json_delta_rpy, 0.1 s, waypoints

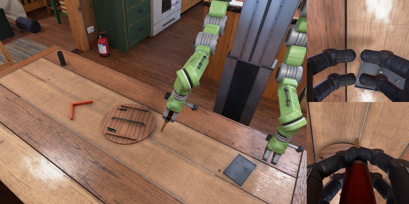R 578 -169 992, -2 -27 -96, 97 23 -8, 0, tips 20 -5 145, 18 6 145, -18 8 145, -18 -11 146. L 421 277 841, -1 0 -100, 100 2 -1, 5, tips 18 10 131, 18 -11 131, -18 -10 130, -18 10 131. Base. Camera 1187 159 1710, -61 -41 -68, -56 83 0

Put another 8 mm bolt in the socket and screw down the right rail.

{"right": {"position": {"x": -19.0, "y": 58.0, "z": 22.0}, "rotation": {"roll": 9.3, "pitch": 0.2, "yaw": -0.4}, "thumb": {"thumb_x": -1.5, "thumb_y": 8.6, "thumb_z": -4.0}, "index": {"index_x": 0.0, "index_y": -13.1, "index_z": -6.4}, "middle": {"middle_x": 0.0, "middle_y": -13.3, "middle_z": -6.7}, "ring": {"ring_x": 0.0, "ring_y": 14.1, "ring_z": -6.5}}, "left": {"position": {"x": 20.7, "y": -67.5, "z": -18.7}, "rotation": {"roll": -0.4, "pitch": -0.1, "yaw": -1.2}, "thumb": {"thumb_x": 0.0, "thumb_y": -0.3, "thumb_z": 0.2}, "index": {"index_x": 0.0, "index_y": -0.3, "index_z": 0.2}, "middle": {"middle_x": 0.0, "middle_y": -0.2, "middle_z": 0.1}, "ring": {"ring_x": 0.0, "ring_y": 0.2, "ring_z": 0.1}}, "base": {"forward": -0.3, "left": 0.9, "turn_left": 0.0}}
